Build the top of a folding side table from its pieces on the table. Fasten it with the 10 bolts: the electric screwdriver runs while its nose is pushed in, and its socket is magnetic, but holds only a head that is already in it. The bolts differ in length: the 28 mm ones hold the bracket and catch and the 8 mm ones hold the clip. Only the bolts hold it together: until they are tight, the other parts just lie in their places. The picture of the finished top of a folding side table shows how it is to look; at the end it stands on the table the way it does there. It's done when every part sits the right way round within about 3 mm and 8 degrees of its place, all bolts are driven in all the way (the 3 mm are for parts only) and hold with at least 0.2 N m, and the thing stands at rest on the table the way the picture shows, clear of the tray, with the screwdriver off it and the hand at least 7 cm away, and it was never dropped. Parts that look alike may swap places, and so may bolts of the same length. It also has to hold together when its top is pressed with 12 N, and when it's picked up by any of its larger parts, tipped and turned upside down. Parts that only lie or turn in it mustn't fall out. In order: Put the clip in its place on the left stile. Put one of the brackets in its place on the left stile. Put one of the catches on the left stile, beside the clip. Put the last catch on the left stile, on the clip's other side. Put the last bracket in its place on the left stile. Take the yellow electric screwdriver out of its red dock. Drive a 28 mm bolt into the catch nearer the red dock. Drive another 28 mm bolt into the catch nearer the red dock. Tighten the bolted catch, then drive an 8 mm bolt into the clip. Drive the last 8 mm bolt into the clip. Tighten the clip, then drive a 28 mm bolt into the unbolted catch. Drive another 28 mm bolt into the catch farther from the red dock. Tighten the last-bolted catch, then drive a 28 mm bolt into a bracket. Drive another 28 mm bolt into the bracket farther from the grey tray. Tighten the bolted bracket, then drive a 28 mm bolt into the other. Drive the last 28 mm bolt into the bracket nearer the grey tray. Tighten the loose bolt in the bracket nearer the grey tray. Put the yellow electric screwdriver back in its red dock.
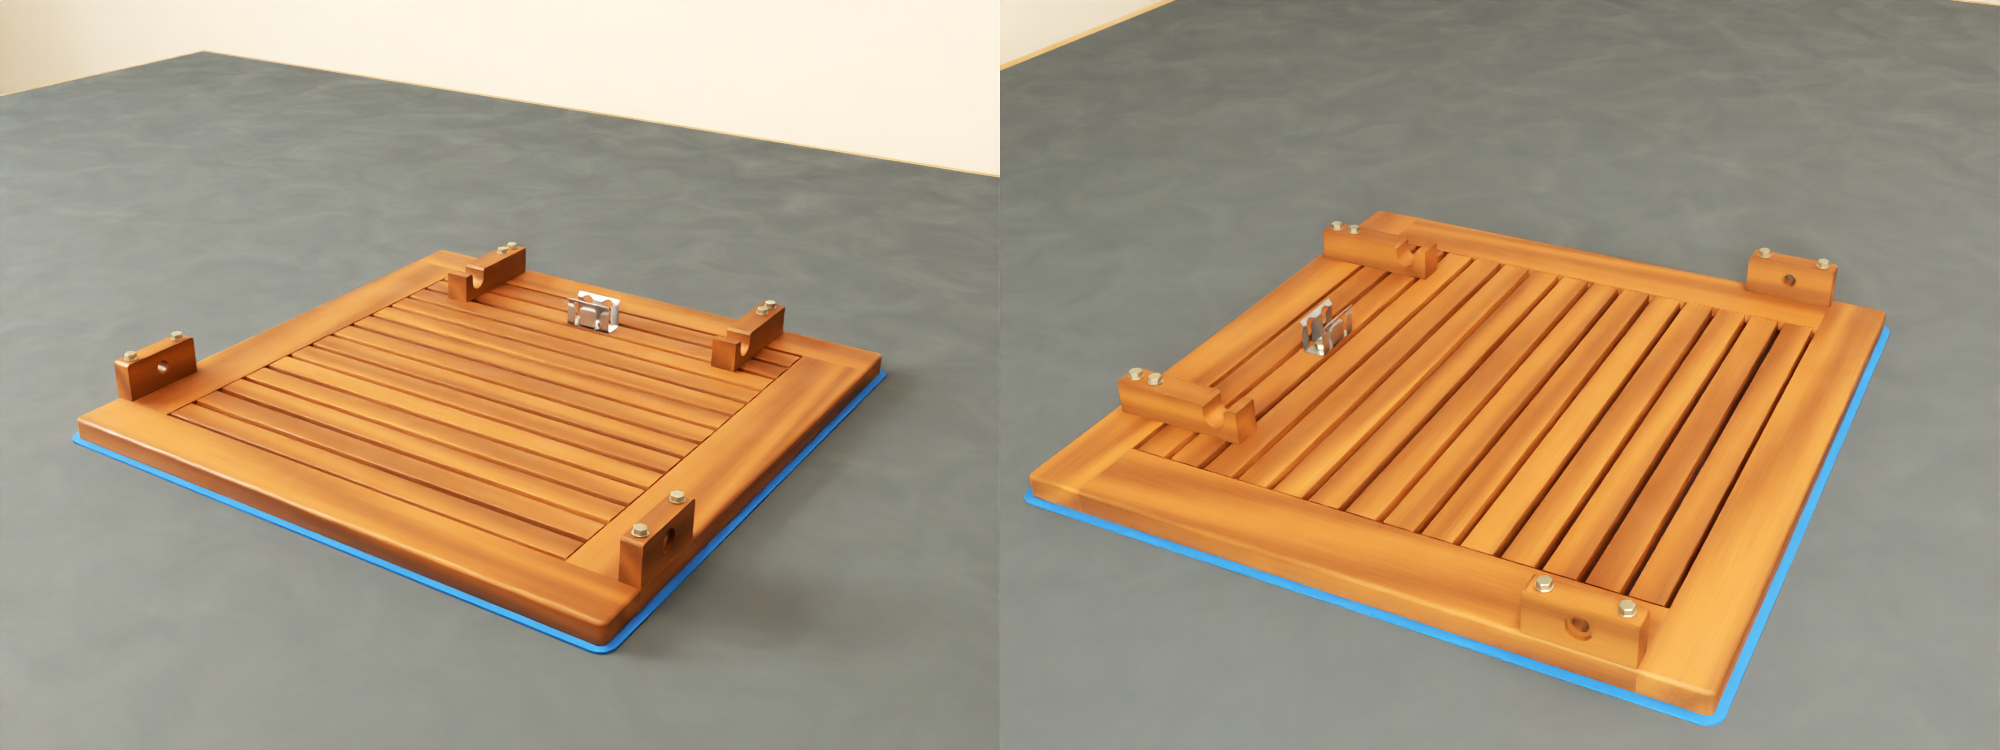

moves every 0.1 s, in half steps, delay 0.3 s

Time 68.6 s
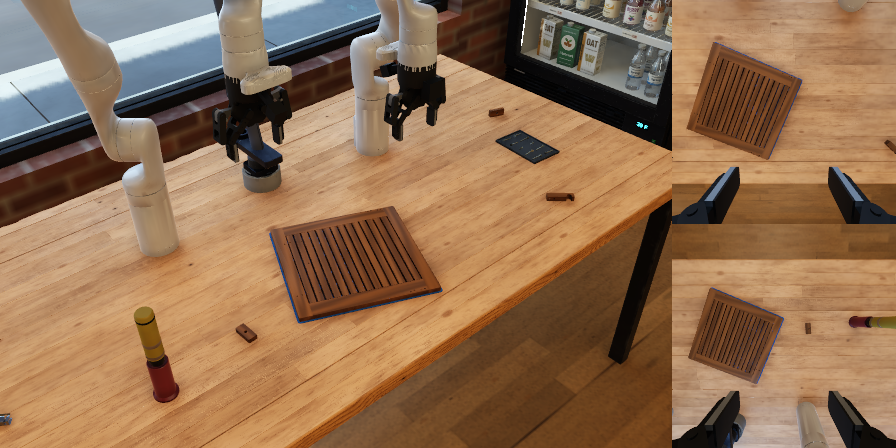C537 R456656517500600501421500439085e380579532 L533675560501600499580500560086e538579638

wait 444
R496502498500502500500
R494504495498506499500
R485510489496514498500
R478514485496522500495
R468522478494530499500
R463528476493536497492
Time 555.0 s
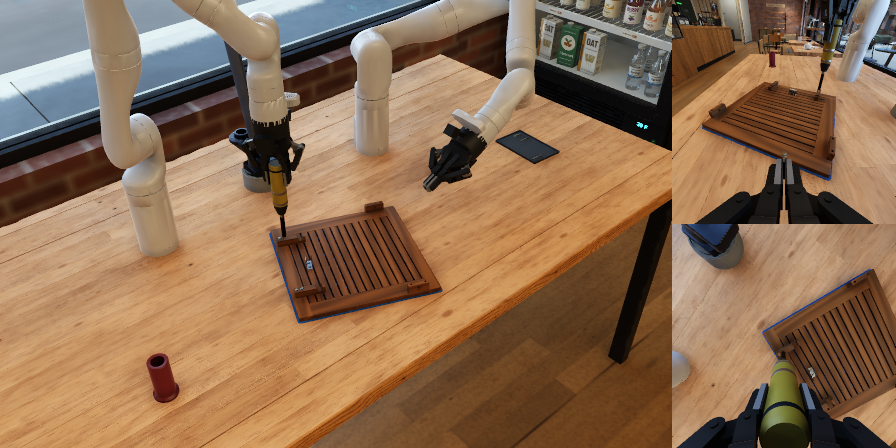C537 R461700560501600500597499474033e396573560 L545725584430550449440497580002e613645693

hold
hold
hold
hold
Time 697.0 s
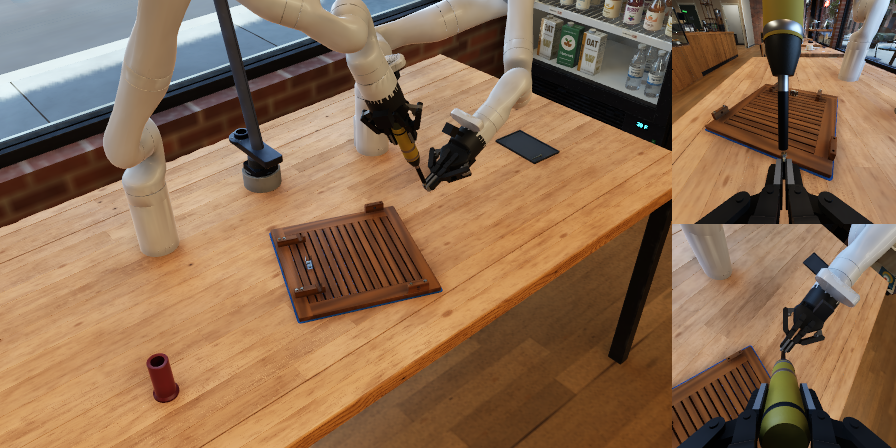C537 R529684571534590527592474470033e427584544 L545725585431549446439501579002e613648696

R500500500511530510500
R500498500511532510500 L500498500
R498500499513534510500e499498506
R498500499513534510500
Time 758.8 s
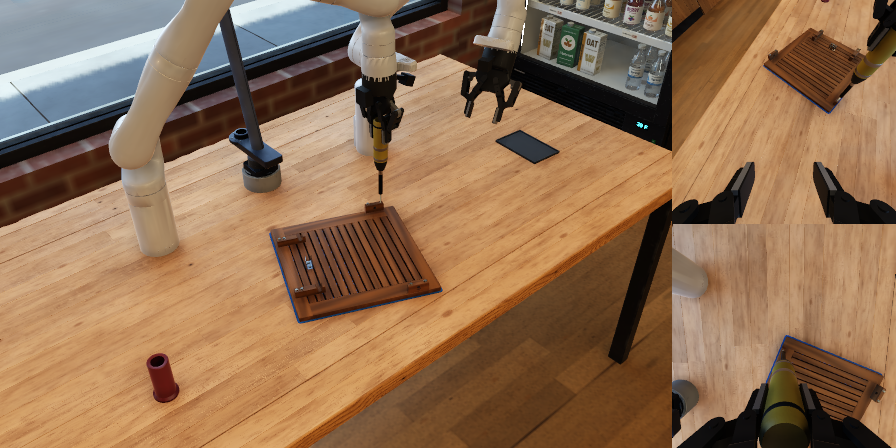C537 R517694591501600500561499421033e443590571 L578694608473586457416501555061e562589703

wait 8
R500500500
R498504499
R498508499
R499512497
R499514497
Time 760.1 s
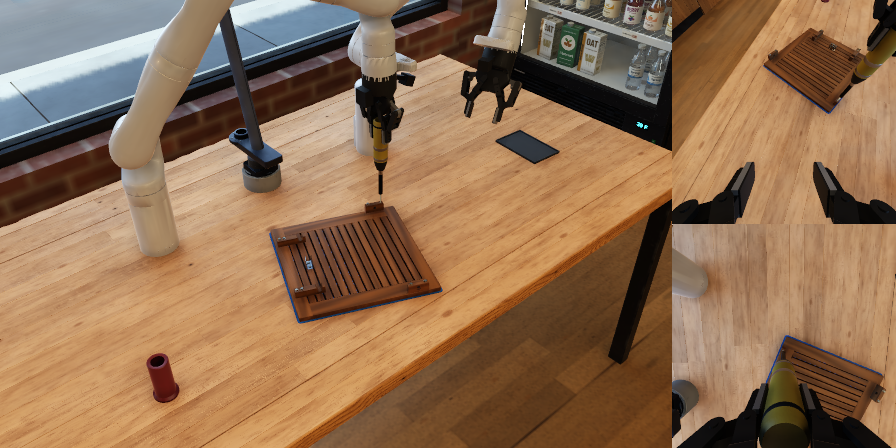C537 R517694591501600500561499421033e443590571 L578694608473586457416501555061e562589703

R498516499
R500512500
R500506500
R500504500
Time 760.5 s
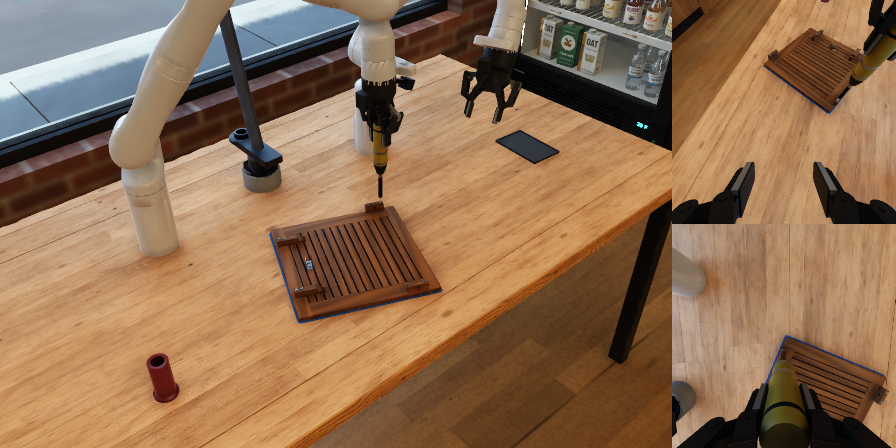C537 R517696591501600500561499421033e444590571 L578694608473586457416501555061e562589703

hold
hold
hold
hold
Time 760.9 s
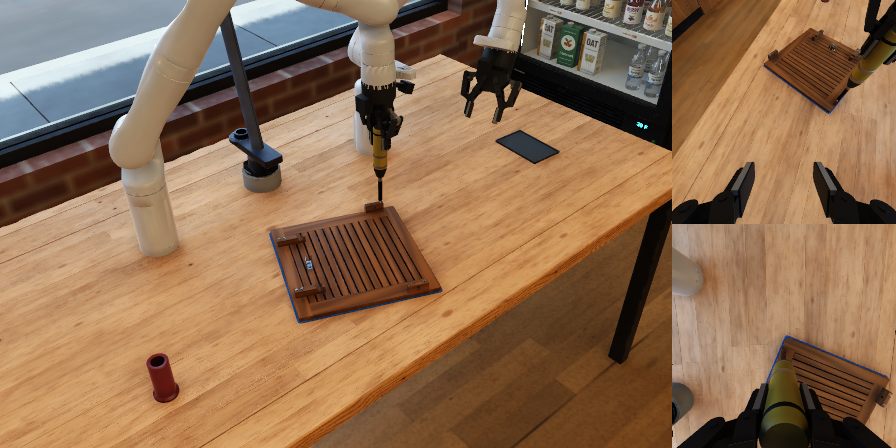C537 R517698591501600500561499421033e444590571 L578694608473586457416501555061e562589703

hold
hold
hold
hold
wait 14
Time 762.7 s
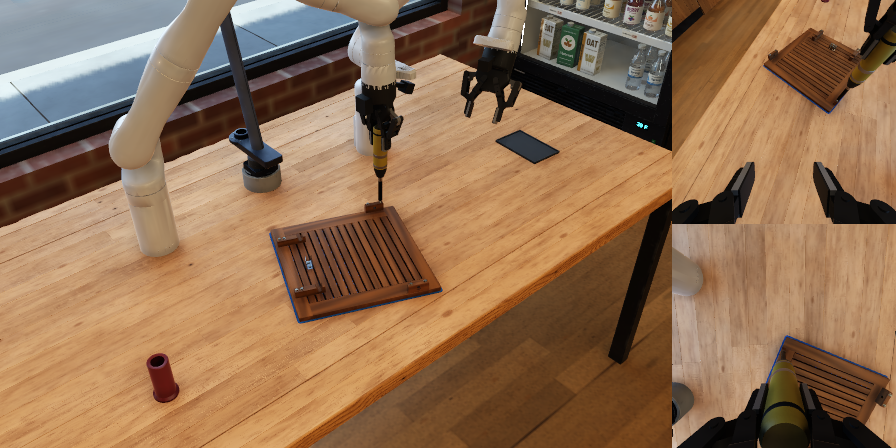C537 R517698591501600500561499421033e445590571 L578694608473586457416501555061e562589703

hold
R500506500
R500508500
R500514500
R498514499
hold
R498510499
hold
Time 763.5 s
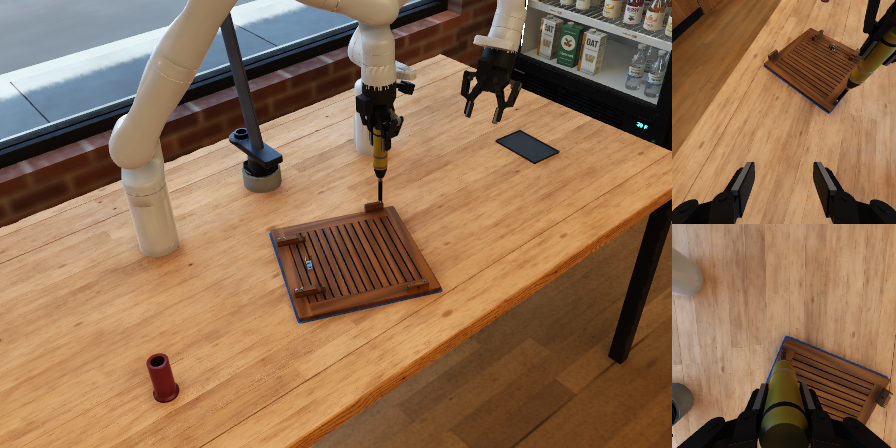C537 R517699591501600500561499421033e445591571 L578694608473586457416501555061e562589703

R500510500
hold
R500510500
hold
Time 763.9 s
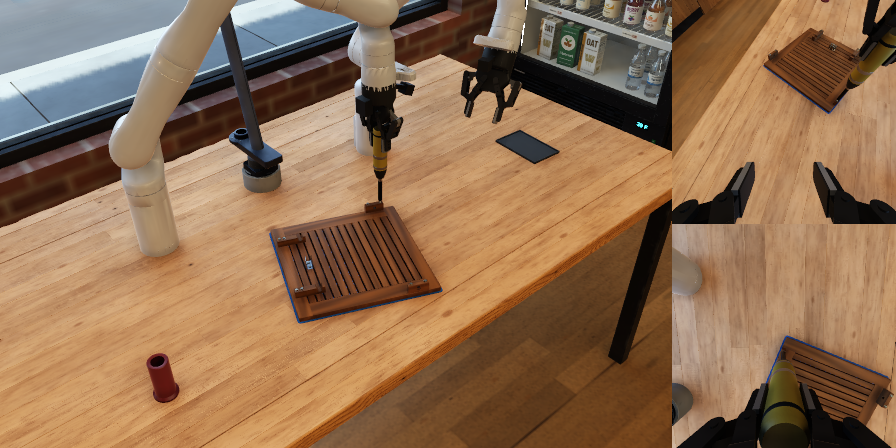C537 R517699591501600500561499421033e445591571 L578694608473586457416501555061e562589703

R500512500
hold
hold
R499508502
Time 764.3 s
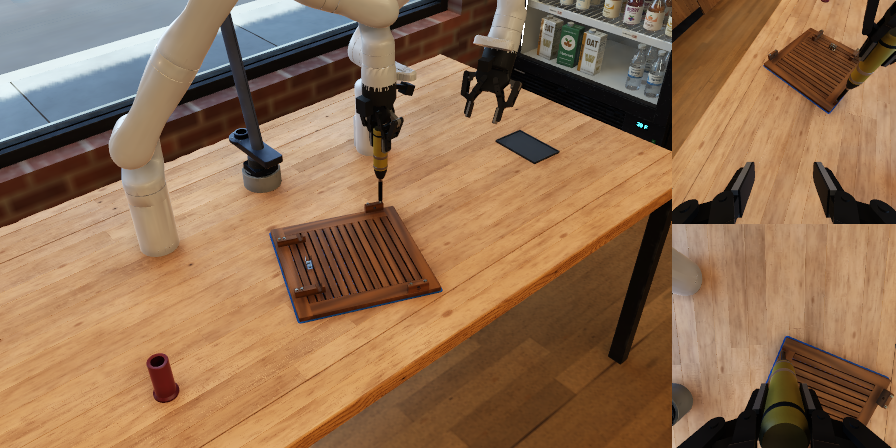C537 R517699591501600500561499421033e445591571 L578694608473586457416501555061e562589703

hold
R500510500
hold
hold
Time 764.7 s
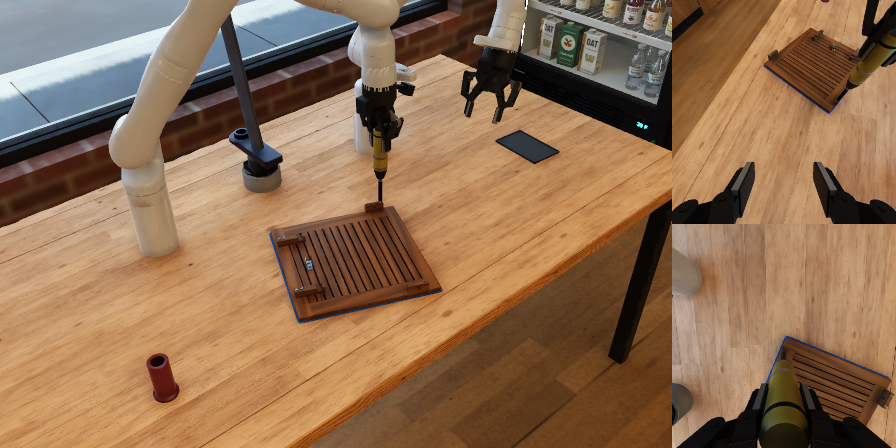C537 R517699591501600500561499421033e445591571 L578694608473586457416501555061e562589703

hold
R500512500
hold
hold
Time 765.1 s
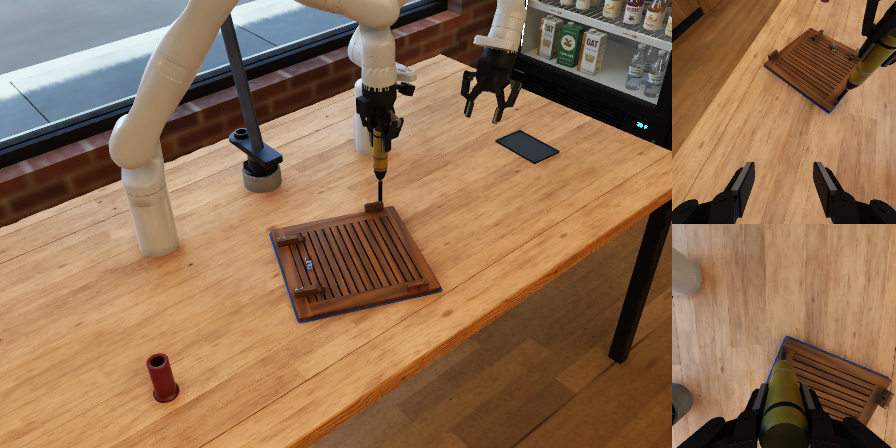C537 R517699591501600500561499421033e445591571 L578694608473586457416501555061e562589703

R498510499
hold
hold
hold
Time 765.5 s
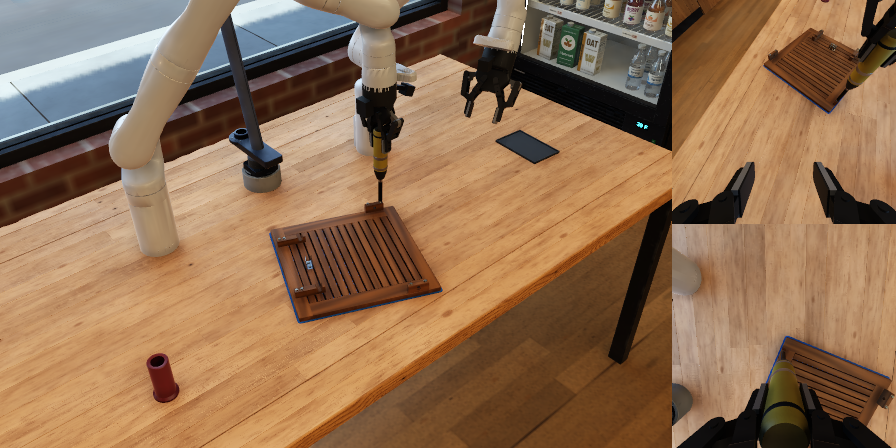C537 R517700591501600500561499421033e445591571 L578694608473586457416501555061e562589703

hold
hold
hold
hold
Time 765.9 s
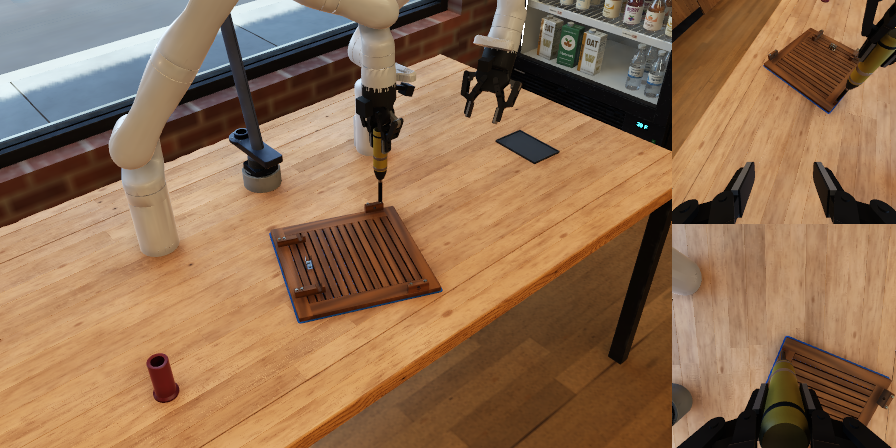C537 R517700591501600500561499421033e445591571 L578694608473586457416501555061e562589703

R500512500
hold
hold
hold
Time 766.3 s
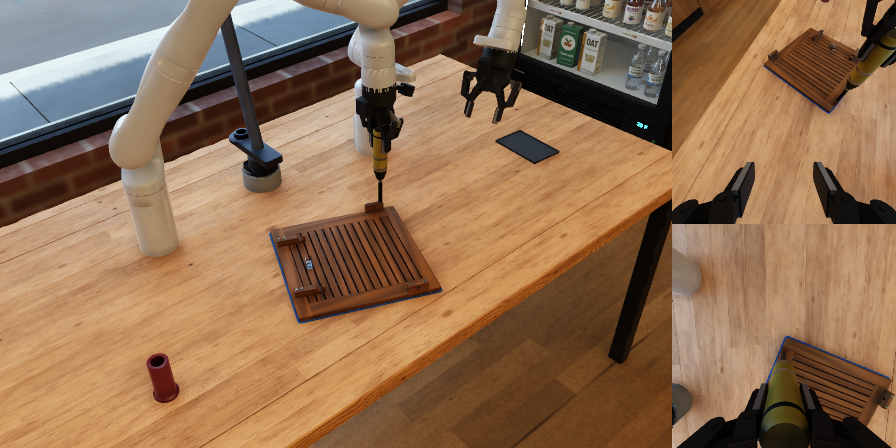C537 R517700591501600500561499421033e445591571 L578694608473586457416501555061e562589703

R499510502
hold
R497510501
R498512499
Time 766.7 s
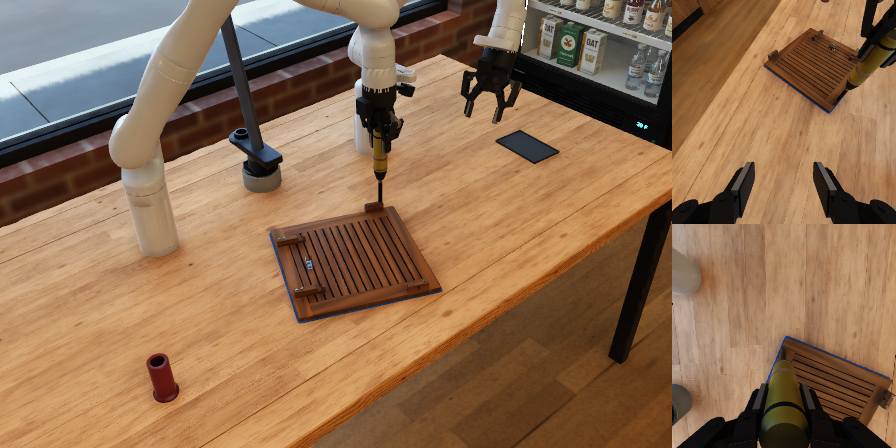C537 R517700591501600500561499421033e445591571 L578694608473586457416501555061e562589703

hold
hold
hold
R500512500
